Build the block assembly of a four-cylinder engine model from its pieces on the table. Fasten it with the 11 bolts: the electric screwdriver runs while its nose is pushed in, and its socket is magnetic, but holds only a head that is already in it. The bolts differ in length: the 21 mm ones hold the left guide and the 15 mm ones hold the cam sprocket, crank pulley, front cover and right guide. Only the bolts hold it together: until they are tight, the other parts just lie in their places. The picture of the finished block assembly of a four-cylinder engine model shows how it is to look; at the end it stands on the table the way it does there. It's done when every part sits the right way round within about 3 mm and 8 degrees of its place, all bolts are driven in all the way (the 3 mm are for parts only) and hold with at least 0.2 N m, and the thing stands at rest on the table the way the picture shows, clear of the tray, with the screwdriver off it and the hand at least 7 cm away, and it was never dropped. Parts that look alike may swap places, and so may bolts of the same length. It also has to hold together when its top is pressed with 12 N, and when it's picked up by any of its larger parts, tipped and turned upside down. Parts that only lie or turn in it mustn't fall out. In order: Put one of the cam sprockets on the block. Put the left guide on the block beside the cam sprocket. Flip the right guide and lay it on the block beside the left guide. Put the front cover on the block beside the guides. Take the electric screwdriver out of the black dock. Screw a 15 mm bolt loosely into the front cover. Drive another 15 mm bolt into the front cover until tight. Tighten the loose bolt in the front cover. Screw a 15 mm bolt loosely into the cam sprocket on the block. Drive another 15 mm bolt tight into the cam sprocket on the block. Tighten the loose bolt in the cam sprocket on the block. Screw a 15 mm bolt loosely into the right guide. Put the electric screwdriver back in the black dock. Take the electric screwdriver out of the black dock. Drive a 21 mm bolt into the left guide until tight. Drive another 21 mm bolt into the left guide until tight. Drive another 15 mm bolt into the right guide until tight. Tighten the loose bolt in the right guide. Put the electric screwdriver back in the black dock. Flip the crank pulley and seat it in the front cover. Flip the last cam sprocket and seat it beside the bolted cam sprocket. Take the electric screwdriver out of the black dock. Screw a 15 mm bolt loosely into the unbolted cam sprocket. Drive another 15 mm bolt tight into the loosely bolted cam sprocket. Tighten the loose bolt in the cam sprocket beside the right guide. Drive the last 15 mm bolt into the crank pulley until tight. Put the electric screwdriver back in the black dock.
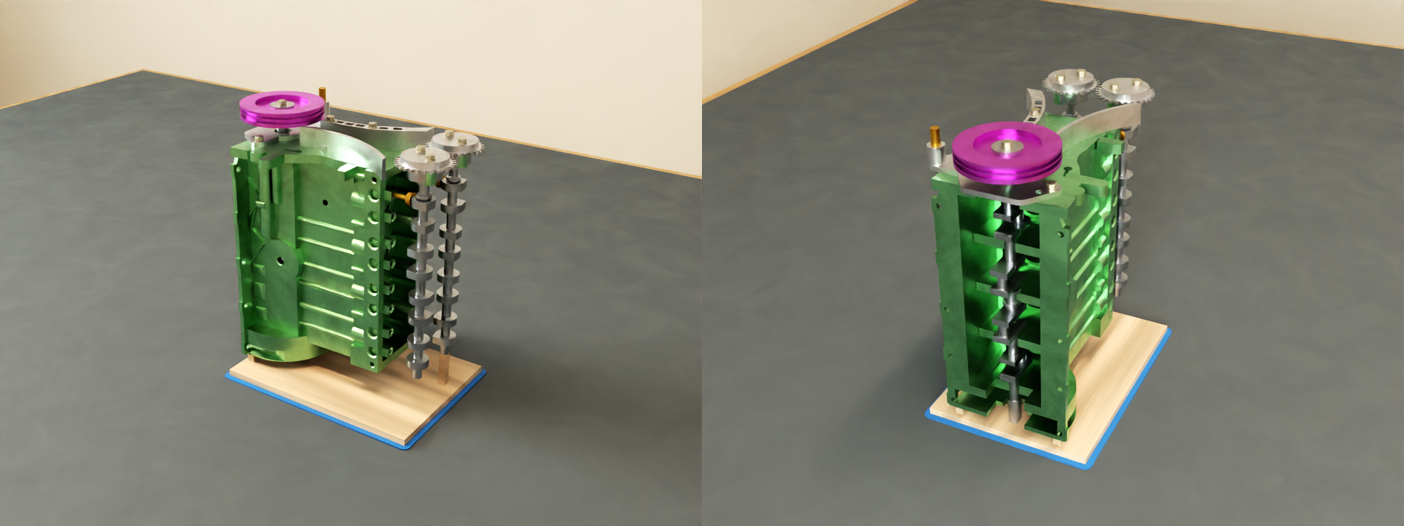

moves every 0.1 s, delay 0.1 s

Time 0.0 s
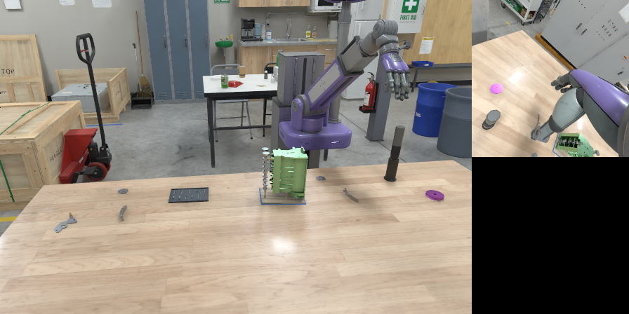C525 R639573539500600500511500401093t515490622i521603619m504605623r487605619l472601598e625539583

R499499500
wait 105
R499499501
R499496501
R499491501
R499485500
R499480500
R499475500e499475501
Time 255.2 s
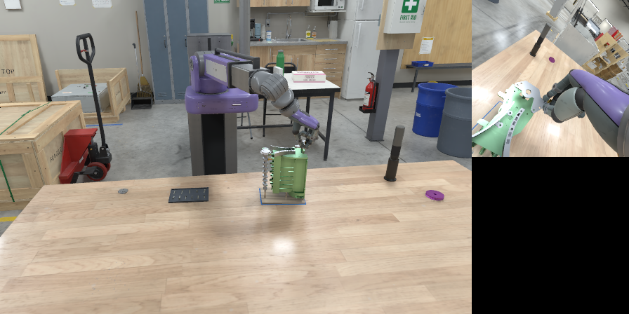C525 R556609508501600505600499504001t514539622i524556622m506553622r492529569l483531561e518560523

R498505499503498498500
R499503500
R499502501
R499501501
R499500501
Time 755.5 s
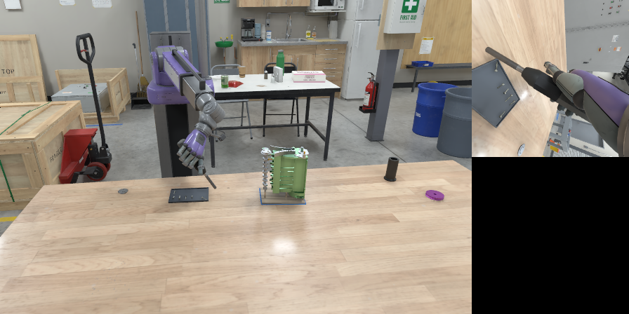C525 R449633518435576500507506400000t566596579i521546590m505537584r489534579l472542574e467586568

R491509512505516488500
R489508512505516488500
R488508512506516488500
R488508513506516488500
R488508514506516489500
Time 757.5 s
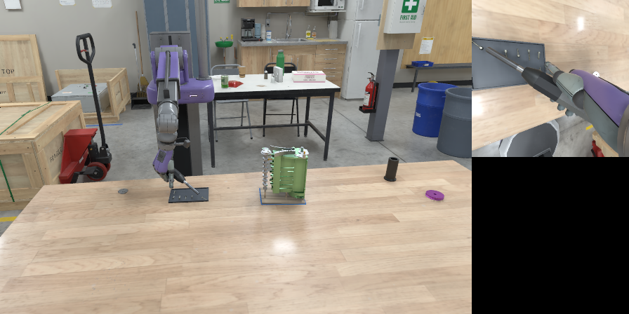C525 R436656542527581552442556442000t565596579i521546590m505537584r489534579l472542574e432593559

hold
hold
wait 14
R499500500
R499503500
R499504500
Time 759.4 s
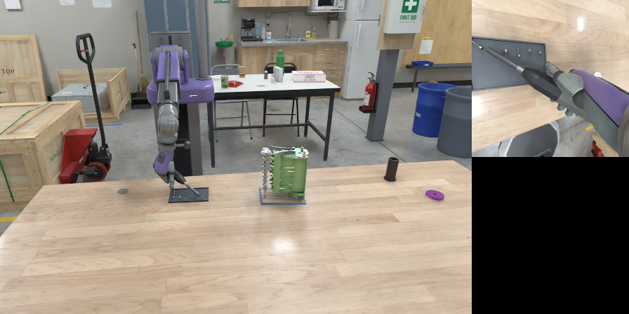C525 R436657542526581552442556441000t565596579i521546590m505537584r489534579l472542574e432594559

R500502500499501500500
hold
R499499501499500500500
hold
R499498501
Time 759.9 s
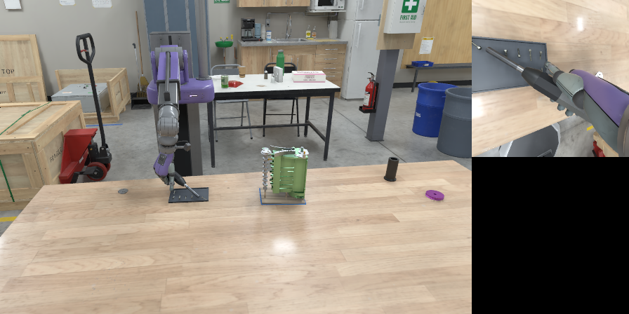C525 R436659542527582551441556441000t565596579i521546590m505537584r489534579l472542574e433595559

hold
hold
hold
hold
hold
R499499501
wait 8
R499499500
hold
R500499501
R500499501
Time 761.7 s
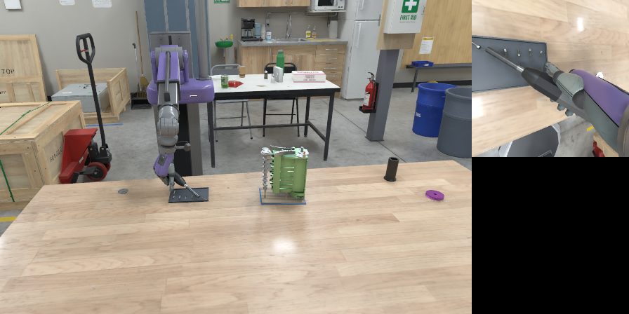C525 R436659542527582551441556441000t565596579i521546590m505537584r489534579l472542574e432595559

hold
hold
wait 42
R502498502500501500500
R505497503
R506497503500501500500
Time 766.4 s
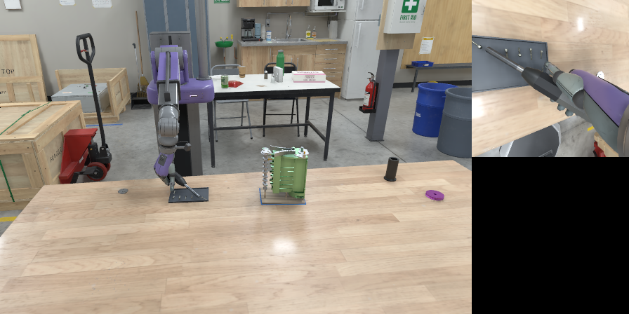C525 R437659543527582551441556442000t565596579i521546590m505537584r489534579l472542574e433595560

R504498501
R502499499
R502499498
hold
R501500499
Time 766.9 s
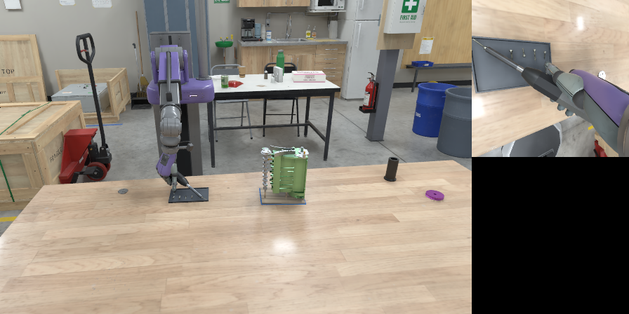C525 R439659542528582551441556442000t565596579i521546590m505537584r489534579l472542574e435595559

hold
R501499500
R501499500
R501499500
hold
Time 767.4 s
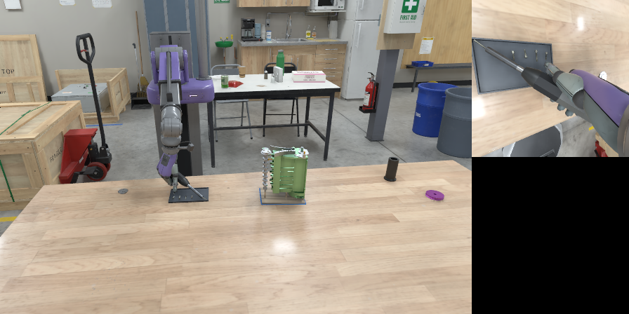C525 R440659542528582550441556442000t566596579i521546590m505537584r489534579l472542574e435596559

hold
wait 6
R500498500
hold
R501498500
R501497500500500501500
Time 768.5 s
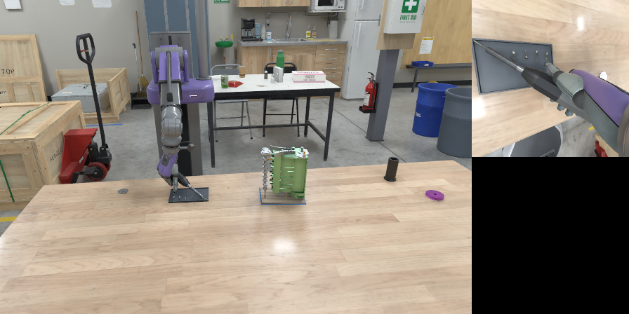C525 R440659542528582550441556442000t565596579i521546590m505537584r489534579l472542574e435596559

R499498499497498504500
R497500498492495507500
R496502497488493508500
R496502496486492509500
R497501496485492509500
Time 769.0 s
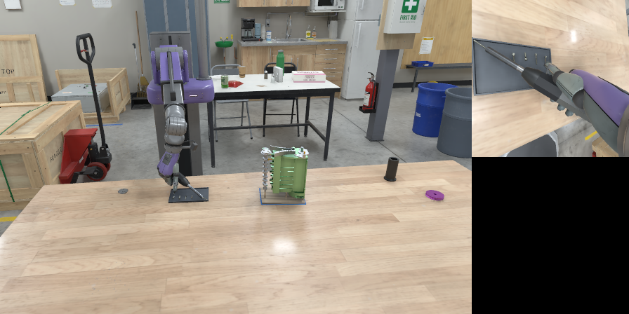C525 R438660540516590540441542430000t565596579i521546590m505537584r489534579l472542574e439596565

R497501496485492509500
R496501496485492510500r500499496
R497501495485492510500
R497500495485492510500
R497500495485492509500
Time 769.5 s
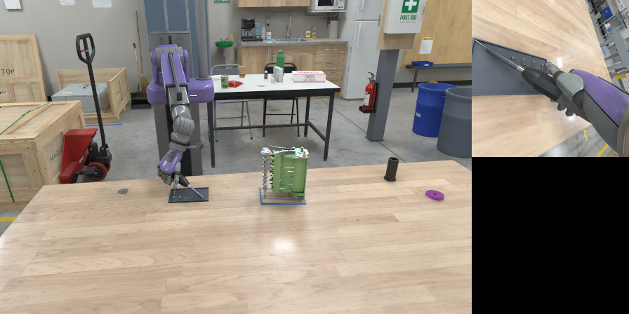C525 R436661537499598520446516417000t565596579i521546590m505537584r489534579l472542574e442599574

R497500496485492509500
R497499496485492509500
R497499496485492510500
R497498495485492510500
R498498495485492509500
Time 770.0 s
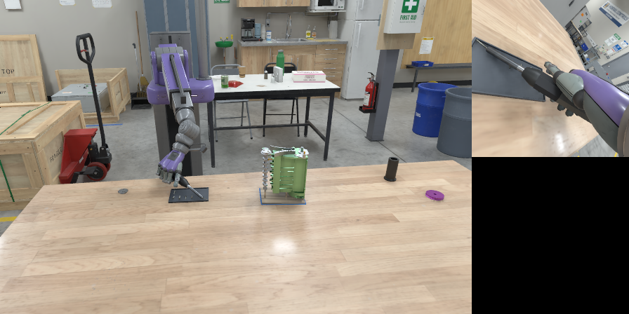C525 R433662533481598492459485410000t565596579i521546590m505537584r489534579l472542574e444606586

R498498496485492509500
R497498496485492509500
R498497496485492509500m500499495
R498497496485492509500
R498497497485493509500
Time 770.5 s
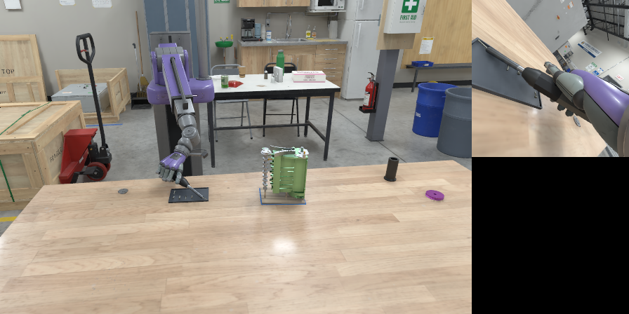C525 R432661530470589465475457413000t565596579i521545590m505537584r489534579l472542574e444615594

R497497497485493509500
R498496496485493509500
R498496496485493509500
R499496496485493509500
R499498498488495506500r500499496
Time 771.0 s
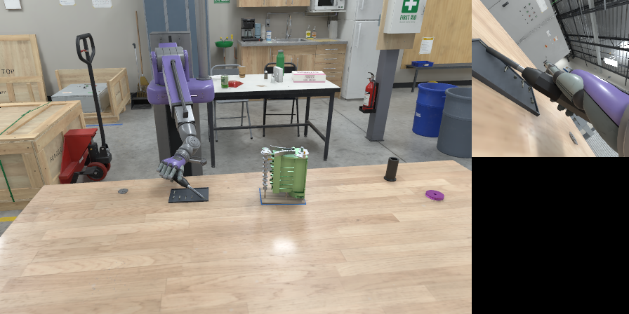C525 R431659527463571440493434425000t565596579i521545590m505537584r489533579l472542574e442626599

R499500499493497502500
hold
R500500500
Rm500499495
hold
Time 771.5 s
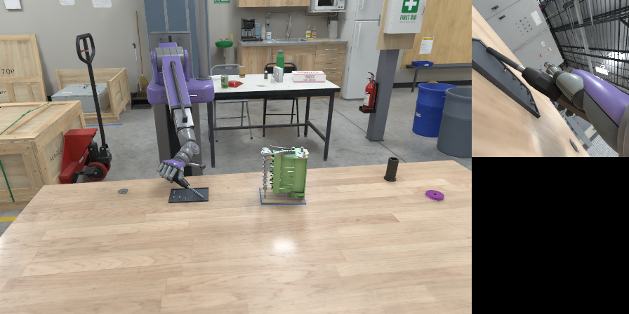C525 R431659526464566435496429430000t565596579i521545590m505537584r489533579l472542574e441630599

hold
Rr500499495
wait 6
R499496501
R497491503
R495485504
R494481504
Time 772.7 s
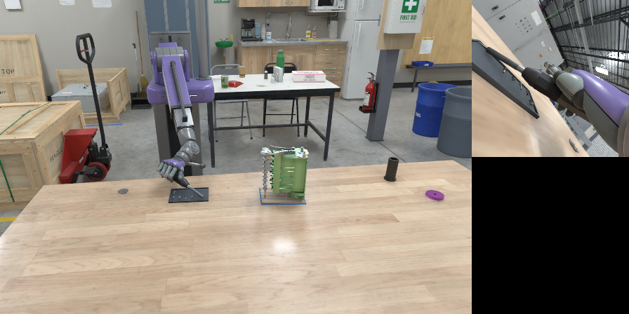C525 R431657527463566435497429430000t565596579i521545590m505537584r489533579l472542574e440627600

R496484503
hold
R499497501500500499500
R499499501
hold
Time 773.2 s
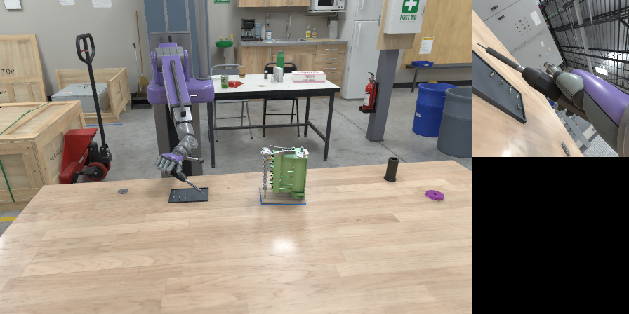C525 R429653528463566435496429430000t565596579i521545590m505537584r489533579l472542574e439624601

hold
hold
hold
R499498501501500499500
hold
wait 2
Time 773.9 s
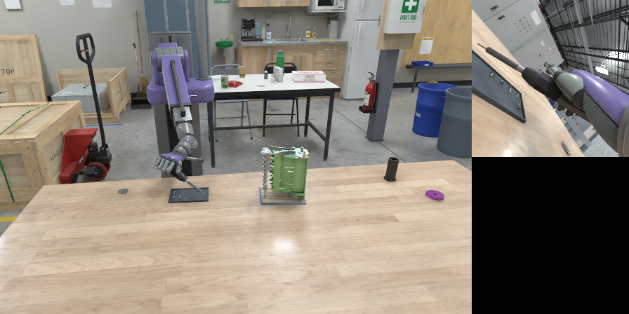C525 R429653528464567435496429429000t565596579i521545590m505537584r489533579l472542574e439624601

hold
hold
hold
hold
hold
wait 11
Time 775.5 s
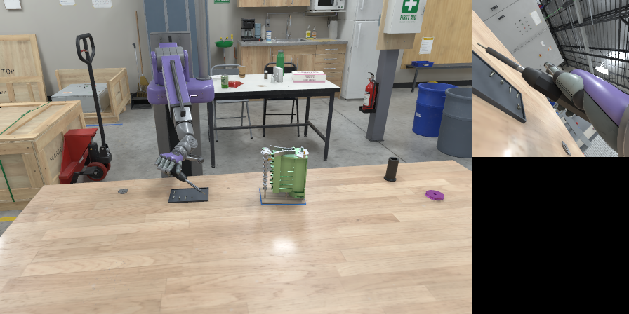C525 R429653528464567435496429429000t565596579i521545590m505537584r489533579l472542574e439624601

hold
hold
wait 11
R502494498500500500500
R506488496501499502500
R512480491502498504500
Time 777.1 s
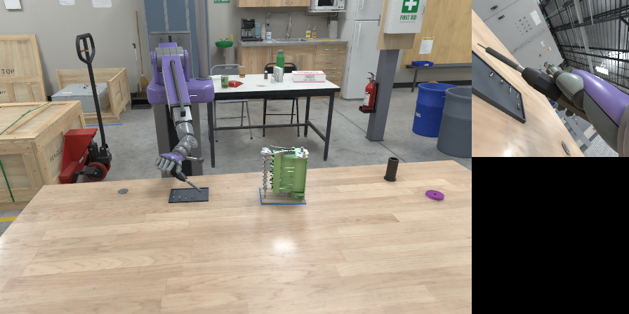C525 R430652527463567435496429429000t565596579i521545590m505537584r489533579l472542574e440622600

R517474488503497506500
R523469484504496508500
R528465482505495510500
R531463481505495512500
R532464482504494513500
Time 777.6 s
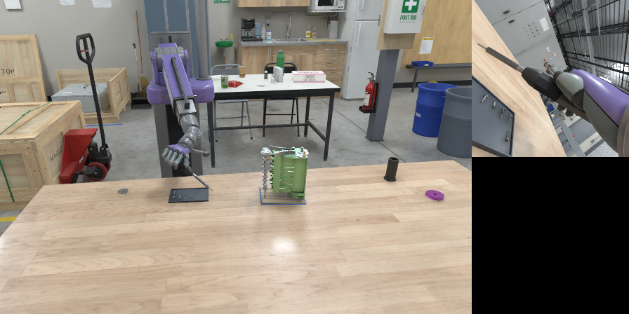C525 R441638520458565437511435425000t565596579i521545590m505537584r489533579l472542574e449609593

R533466482504493513500
R533466482504493513500
R534466483503493514500
R535464484503493514500
R536464484503493514500
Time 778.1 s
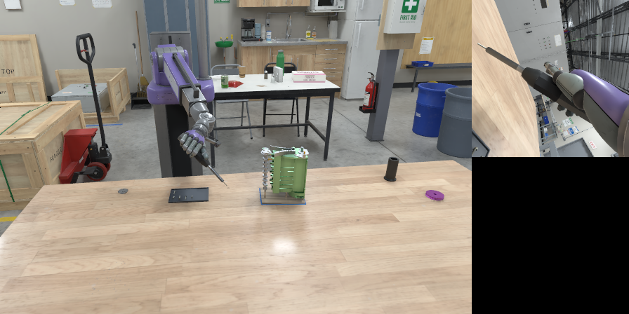C525 R457621510449558437534446423000t565596579i521545590m505537584r489533579l472542574e462596585

R537463483503493514500m500499495
R538463484503493514500
R539462485502493513500
R540462487502493513500
R538462488503494513500
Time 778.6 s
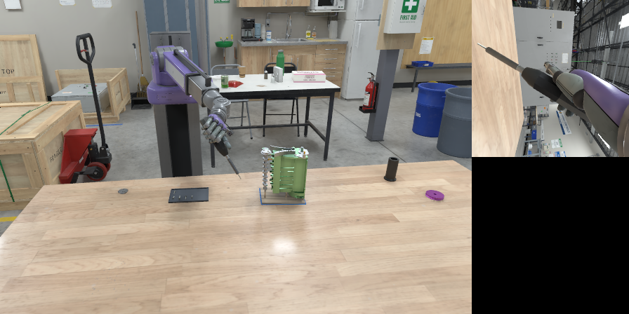C525 R477603502443548433554461425000t566596579i521545590m505537584r489533579l472542574e477581577

R538463490503494513500
R538462490504494512500
R540463492504493512500
R540464493505493511500
R542466496506493511500
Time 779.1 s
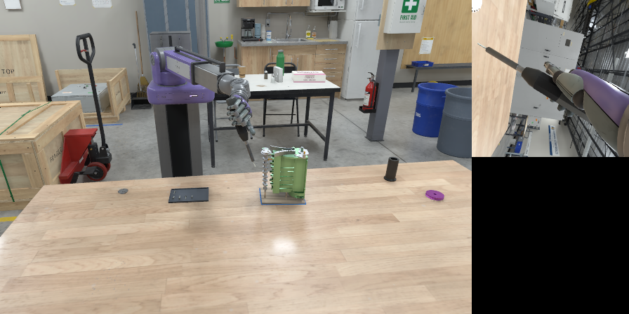C525 R495587496440540431567478429000t565596579i521545590m505537584r489533579l472542574e490568571

R544468498507492510500
R546471501508491510500
R547474503509491509500
R546480506510491508500
R542486509511491507500
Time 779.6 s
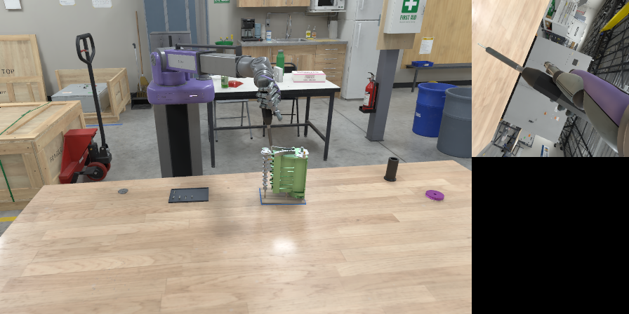C525 R520572495443537427579502439000t565596579i521545590m505537584r489533579l472542574e512549567

R537492510510491506500
R530496510509492505500
R520502508507494503500
R508508504
R500508502
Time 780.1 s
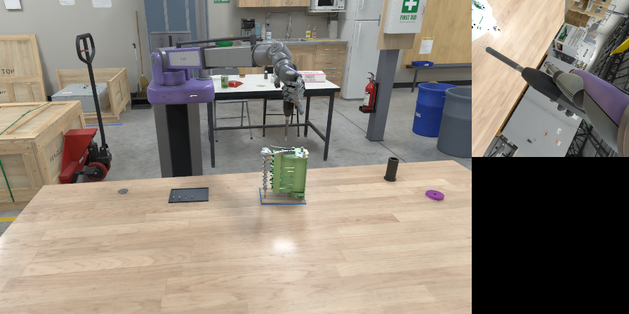C525 R536571499448542426585518451000t565596579i521545590m505537584r489533579l472542574e521544567

R498503501
hold
hold
hold
hold
hold
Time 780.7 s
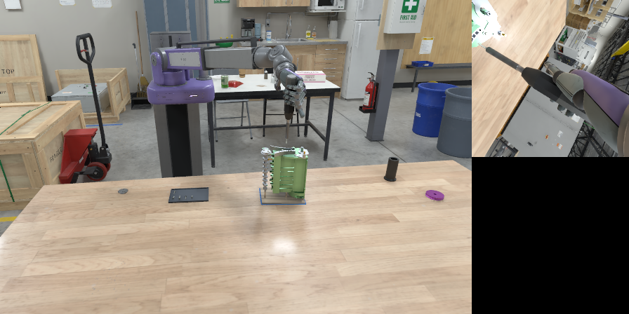C525 R536573499448543426585518451000t565596579i521545590m505537584r489533579l472542574e521545567

R499498501501500500500
hold
hold
hold
hold
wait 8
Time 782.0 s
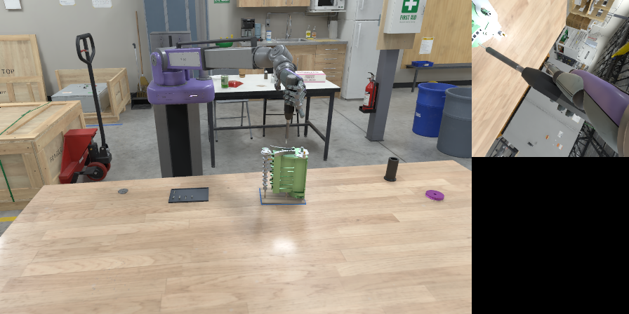C525 R536573499448543426585519451000t565596579i521545590m505537584r489533579l472542574e521545567

hold
hold
hold
hold
hold
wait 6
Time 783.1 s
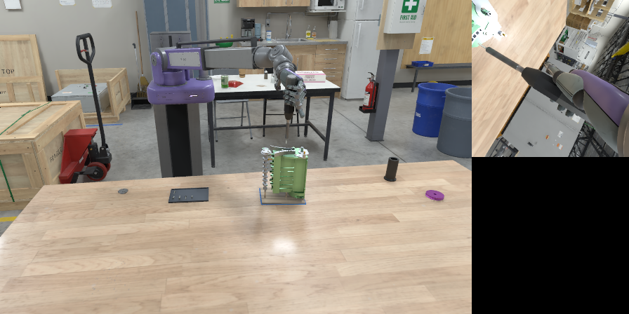C525 R536573499448543426585519451000t565596579i521545590m505537584r489533579l472542574e521545567

hold
hold
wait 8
R498500501
R497503500
R496505499
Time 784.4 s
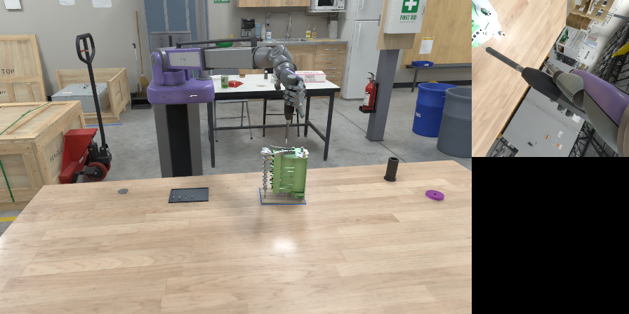C525 R536573499448543426585519451000t565596579i521545590m505537584r489533579l472542574e521546567

R496505499
R496506499
R495506499
R496504500
hold
